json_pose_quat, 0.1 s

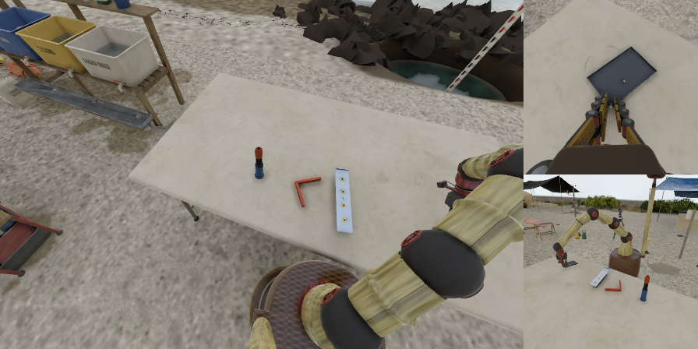R 416 -533 36, -44 -22 -87, -46 89 1, 14. Base. Camera 46 196 852, 52 9 -85, 16 -99 0
{"arm": {"position": [0.416, -0.533, 0.036], "rotation": [0.248, 0.228, -0.940, 0.055], "gripper": 0.014}, "base": [0.000, 0.000, 0.000]}

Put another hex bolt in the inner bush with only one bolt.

{"arm": {"position": [0.417, -0.533, 0.031], "rotation": [0.278, 0.219, -0.933, 0.066]}}
